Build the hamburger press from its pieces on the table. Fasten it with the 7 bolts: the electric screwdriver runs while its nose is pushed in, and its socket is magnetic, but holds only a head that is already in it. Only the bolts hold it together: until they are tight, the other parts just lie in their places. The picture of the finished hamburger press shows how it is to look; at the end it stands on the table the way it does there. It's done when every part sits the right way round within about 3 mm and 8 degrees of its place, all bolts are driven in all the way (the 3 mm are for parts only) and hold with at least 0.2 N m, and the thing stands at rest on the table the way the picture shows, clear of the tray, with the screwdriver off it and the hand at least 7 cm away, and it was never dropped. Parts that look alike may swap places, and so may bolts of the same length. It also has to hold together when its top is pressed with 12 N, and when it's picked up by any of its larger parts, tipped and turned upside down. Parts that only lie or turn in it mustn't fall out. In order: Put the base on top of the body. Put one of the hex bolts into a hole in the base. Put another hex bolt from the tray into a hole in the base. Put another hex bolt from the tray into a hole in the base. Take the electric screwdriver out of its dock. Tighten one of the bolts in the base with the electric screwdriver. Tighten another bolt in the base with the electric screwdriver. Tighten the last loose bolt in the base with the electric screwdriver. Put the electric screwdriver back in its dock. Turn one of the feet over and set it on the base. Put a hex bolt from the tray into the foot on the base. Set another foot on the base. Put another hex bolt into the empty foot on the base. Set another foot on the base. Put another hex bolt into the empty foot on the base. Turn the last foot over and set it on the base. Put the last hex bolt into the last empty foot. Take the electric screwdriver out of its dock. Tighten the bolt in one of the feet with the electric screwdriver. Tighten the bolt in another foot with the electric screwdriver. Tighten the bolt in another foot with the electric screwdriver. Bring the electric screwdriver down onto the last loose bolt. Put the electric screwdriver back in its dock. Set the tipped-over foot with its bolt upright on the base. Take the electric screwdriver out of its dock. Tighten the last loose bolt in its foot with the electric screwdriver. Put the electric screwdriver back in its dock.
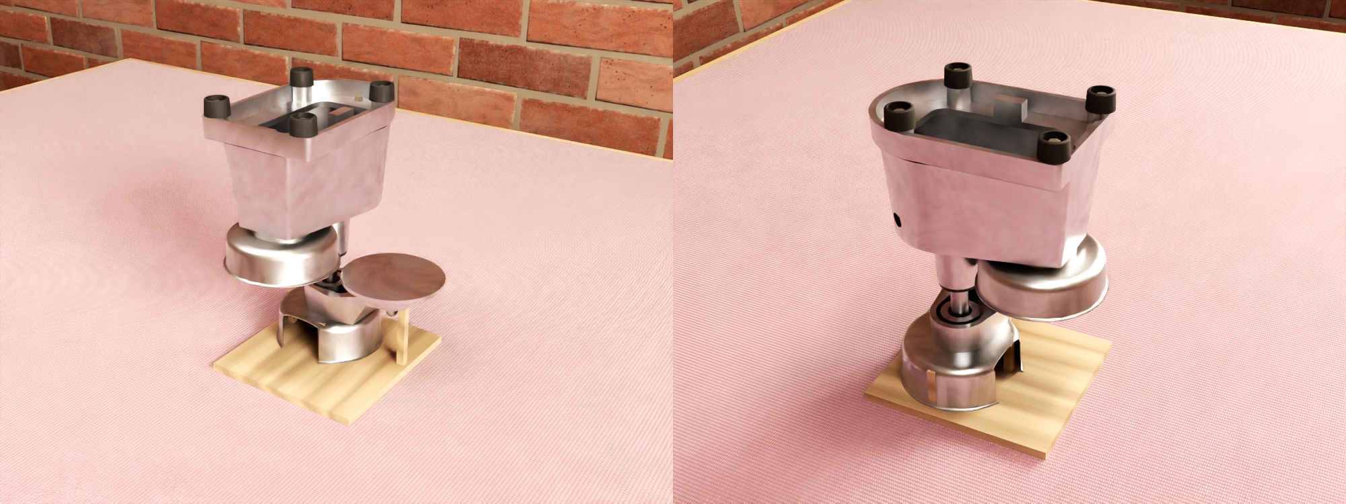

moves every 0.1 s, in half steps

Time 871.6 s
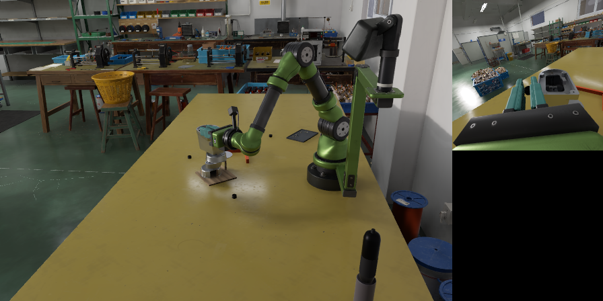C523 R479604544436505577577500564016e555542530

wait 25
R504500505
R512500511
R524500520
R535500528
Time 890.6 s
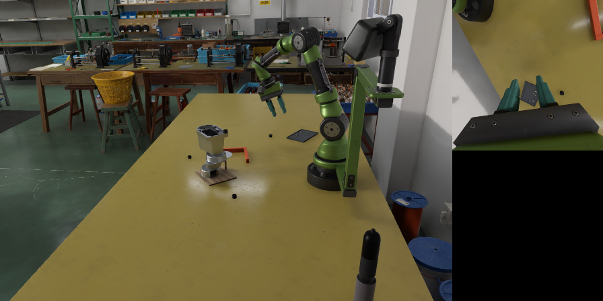C523 R558619626536593492412536531036e568535566

R522524534510558515500
R523526535511558514500
R523526538511558514500
R521526539511558514500
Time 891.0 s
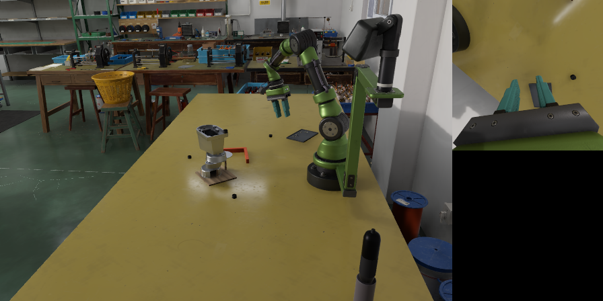C523 R563625634520597487432524570036e567538572

R521528539513558513500
R522528536513558513500
R522528536510560512500
R521530539510560512500
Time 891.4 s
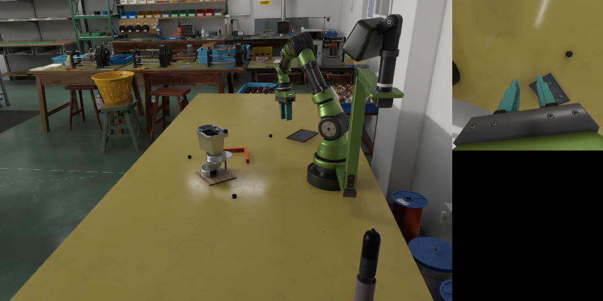C523 R567632643505599489469512594036e566540578

R523530541512558511500e490518529
R521532539512558511500
R521534539510560512500
R524532540510560512500
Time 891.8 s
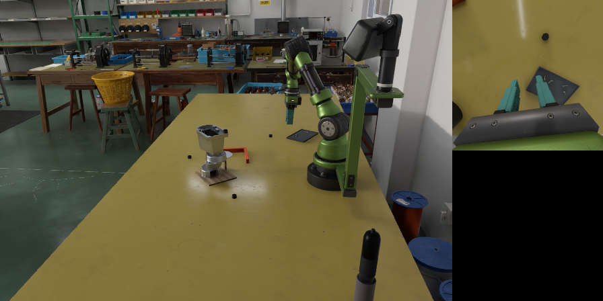C523 R572639652493600497514504599036e564545585

R526530541512558511500
R526534541512558511500
R524536542510558512500
R524532542510556512500
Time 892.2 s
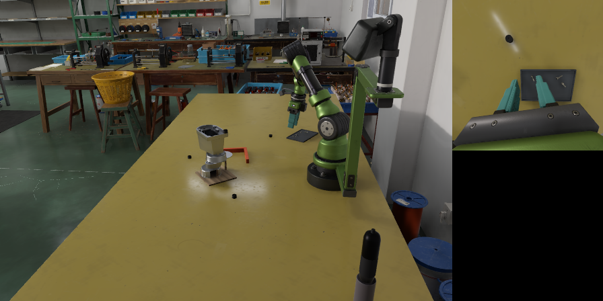C523 R578646661486598510556500583036e564549592

R521530539512552511500
R517526530509542508500
R514522524508534507500
R509514518507524505500
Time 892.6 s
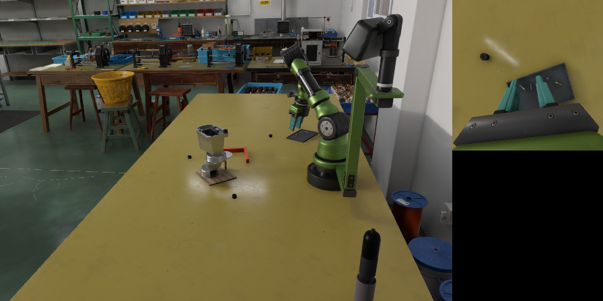C523 R582652668484597521579500562036e563554597

R506510511503514503500
R502504506501506502500
hold
R500500500500500500500
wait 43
R500500500500500500475
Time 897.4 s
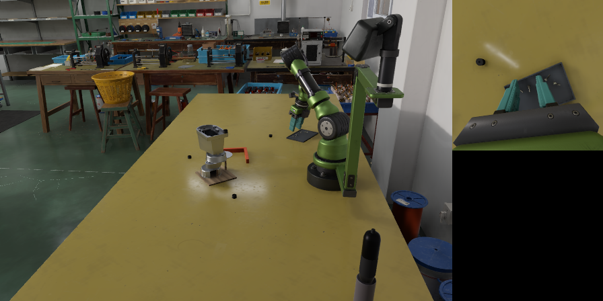C523 R582653669484596522581500558036e563555598

R500502500
R499504498
R500508497
R500514497
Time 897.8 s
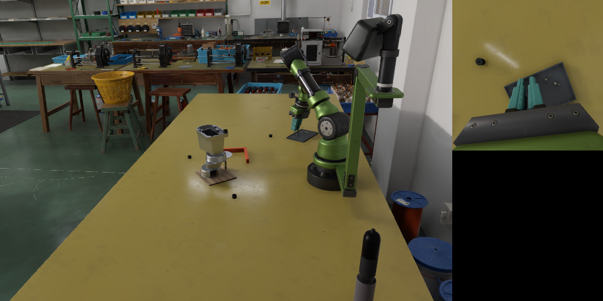C523 R582653669484596522581500558011e563555598

R502516499
R502516499
R502516499
R500514500
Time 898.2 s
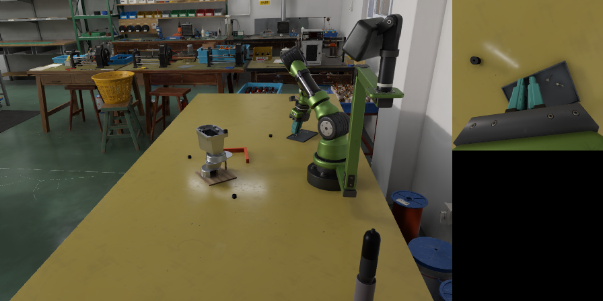C523 R582657668484596522581500558011e563556599

R500510500
R500506500
hold
hold
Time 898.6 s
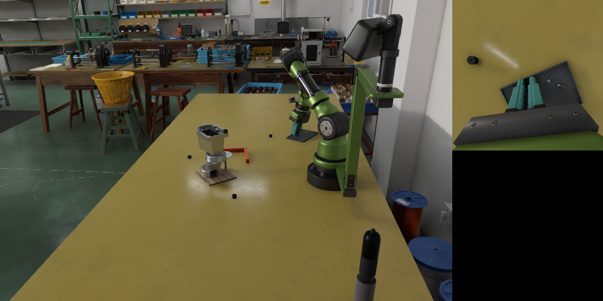C523 R582659668484596522581500558011e563557600

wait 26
R500500500500500500489
hold
hold
hold
hold
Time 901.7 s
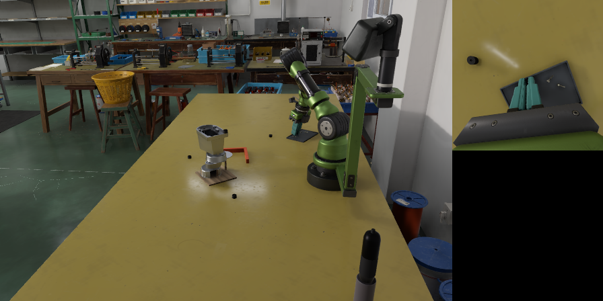C523 R582659668484596522581500558006e563557600

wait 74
R500496500
R500490500
R498486501
R499480498499496498500
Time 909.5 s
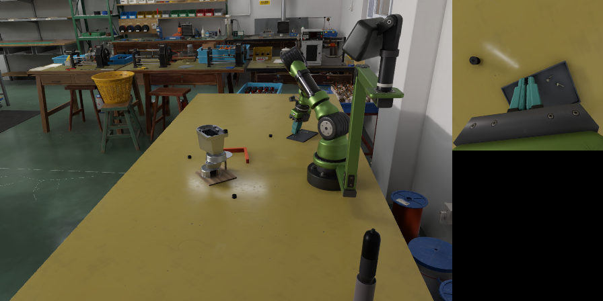C523 R582657668484596522581500558006e563556599

R495474494499492498500
R493470488496486498500
R489468480493476495500
R483466473491466492500
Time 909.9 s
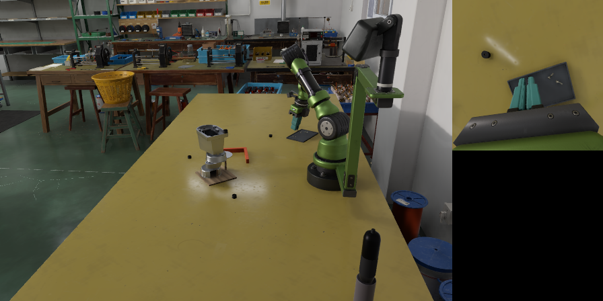C523 R581651666484597519576500565006e563553596

R477468465488458492500
R473466457487448490500
R468466451486442489500
R468466451484440487500
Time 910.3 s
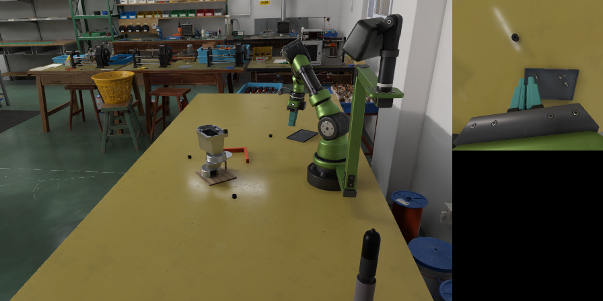C523 R576644658487599506549502587006e564548589

R471468451484440487500
R472468453484442490500
R471468454484442490500
R471468454484440490500
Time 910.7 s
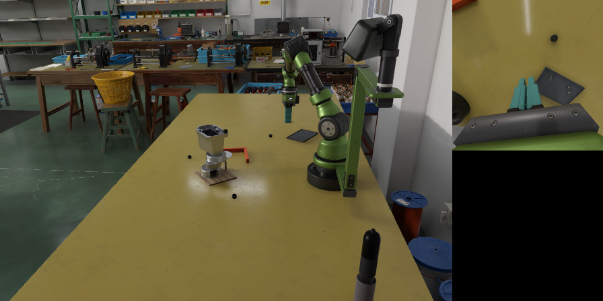C523 R569636647497599490506510599006e563544583

R471468454484440490500
R474470455484440487500
R474470455484440487500
R474470455484442490500
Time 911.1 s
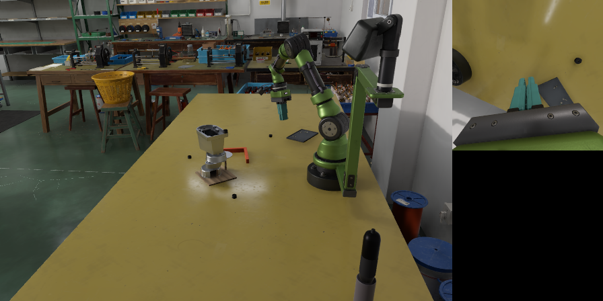C523 R562628636515597481457524587006e563541577

R475472456483442488500
R473472457484442487500
R473472457484442487500
R473474457483442485500
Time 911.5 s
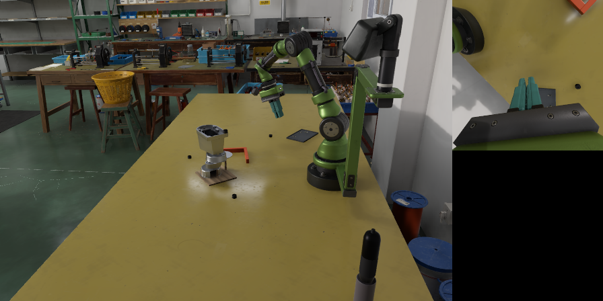C523 R556622626533592480427539556006e563539571

R472476459483442485500
R472474459483442485500
R472474459485442484500
R470476460485442484500
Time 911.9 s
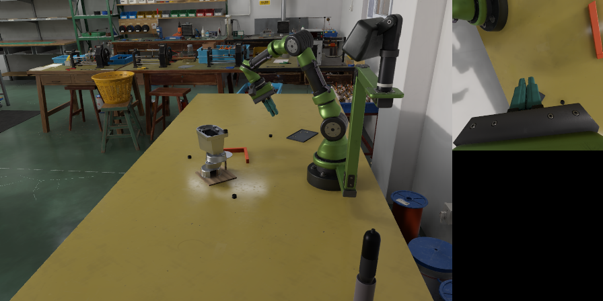C523 R550616617551585489416552514006e562537565

R470478463483444483500
R471480464485444481500
R471480464486444480500
R470480463485444479500
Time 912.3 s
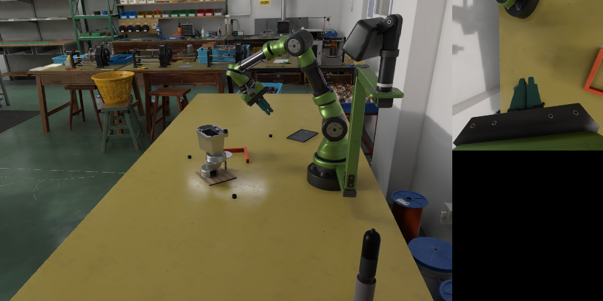C523 R544611609564577505427563472006e561537559

R469480461487444477500
R469482461488444476500
R467482462488444476500
R465482464490444475500
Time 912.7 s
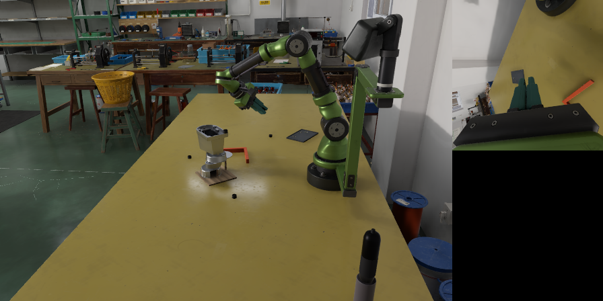C523 R536607600570566528460569440006e560537553

R464482462490444475500
R464486462491446473500
R463488461494446474500
R460488460497444471500
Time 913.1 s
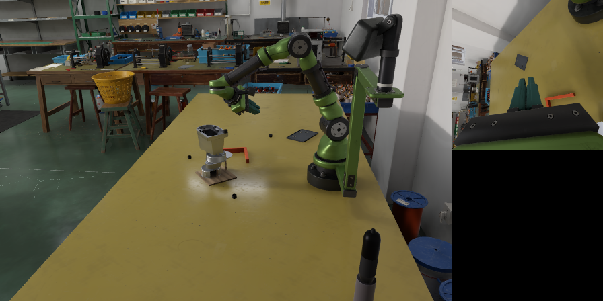C523 R528604591564555554503568427006e559537547

R457488460499446470500
R456488461499446470500
R454486460502446470500
R456488458505446471500
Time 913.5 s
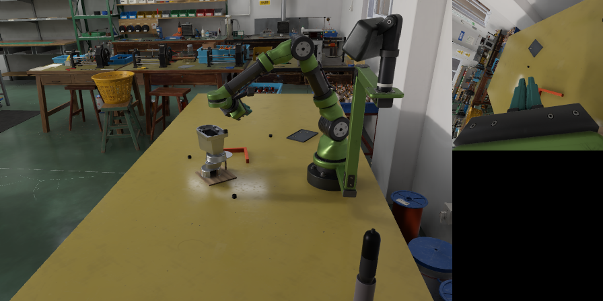C523 R520601584550543575543563435006e559538541

R455492457506448469500
R454494455509448470500
R452496454512446470500
R451494452515446470500
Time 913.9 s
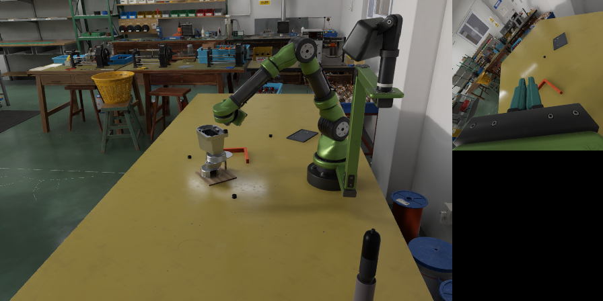C523 R508599572519528594581550469006e559539535

R450494451516448472500
R449496449519448472500
R449498449521448472500
R447500447524450476500
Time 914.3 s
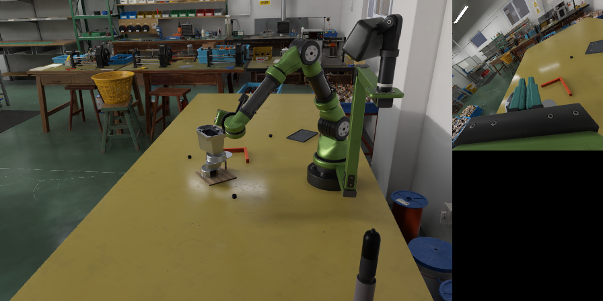C523 R497598561485513598594531511006e559540529

R448500445526450479500
R450502445526452481500
R452506447525454483500
R458504454523462487500
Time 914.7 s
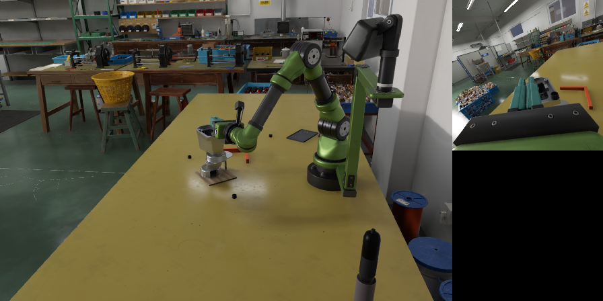C523 R485599549451499587586511549006e559541524

R470502463518470491500
R479502474513480494500
R485502484509486498500
R491500492504492499500
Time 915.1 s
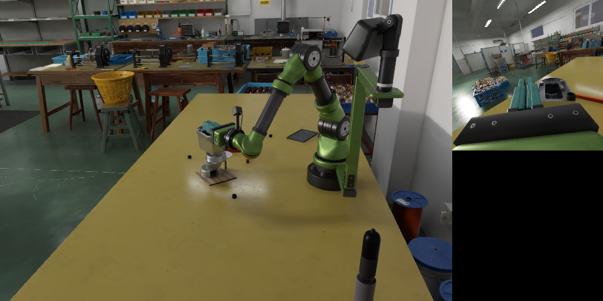C523 R480599543436493577577500564006e559542522

hold
hold
hold
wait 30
R504500502
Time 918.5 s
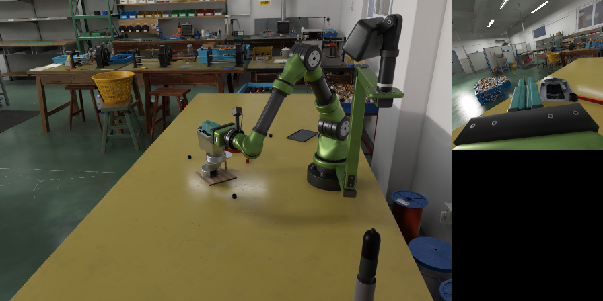C523 R480599542436493576576500565006e559542522

R511500507
R520500515
R526502523
R537502529
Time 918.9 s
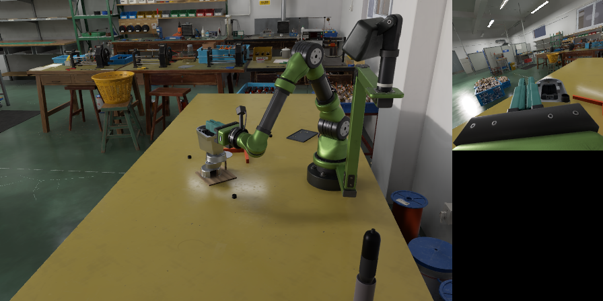C523 R484599545435493576576500565006e561541524

R545500536
R545500536
R540502534
R534506529500502500500
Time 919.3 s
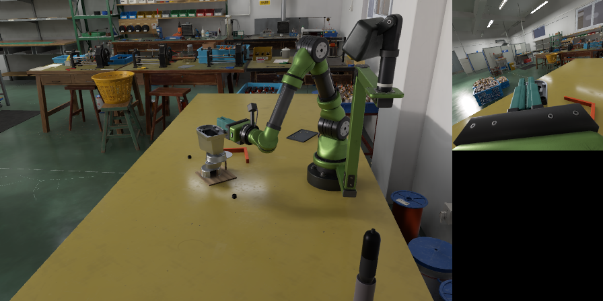C523 R492600552435493576576500565006e566537528

R525512521
R514514511
R507514505
R504514502
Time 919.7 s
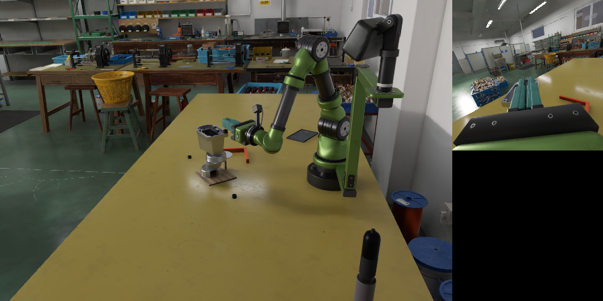C523 R497602556436493576577500564006e565537528

R500510500
hold
hold
hold
hold
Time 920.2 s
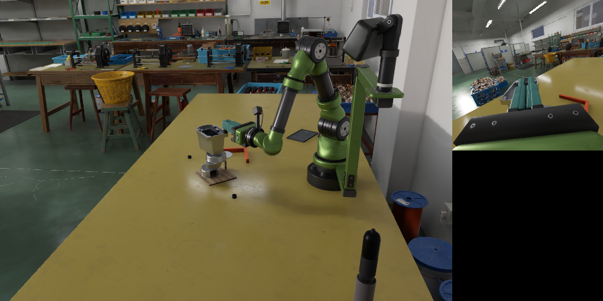C523 R497604556436493576577500564006e564538527

Re508500491
hold
hold
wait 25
R496502498
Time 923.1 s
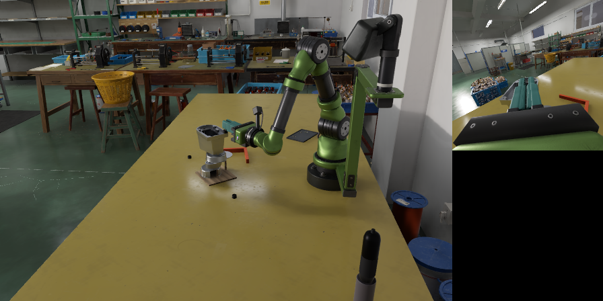C523 R497604556436493576577500564006e565538526

R493504498
hold
hold
R505500496
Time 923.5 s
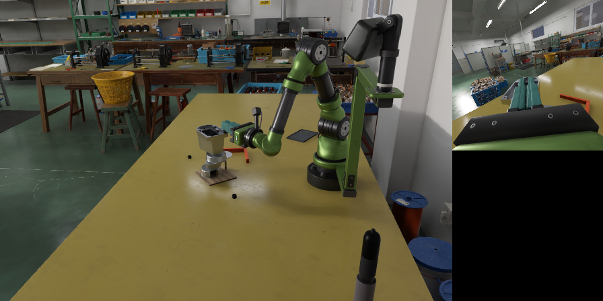C523 R496604556436493576577500564006e564538526

R511500494
hold
hold
R502500506
